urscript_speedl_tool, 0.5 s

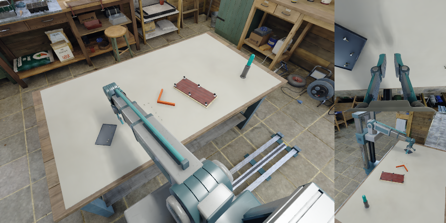R -274 852 580, 14 97 -21, 86 -1 52, 17. Base. Camera 902, 0 79 61, 100 0 0

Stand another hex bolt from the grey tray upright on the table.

speedl(in_tool([-0.059, -0.100, 0.016, 0.40, -0.22, 1.15]), a=5)
rq_move(209)
set_base([0.000, 0.000, 0.000])
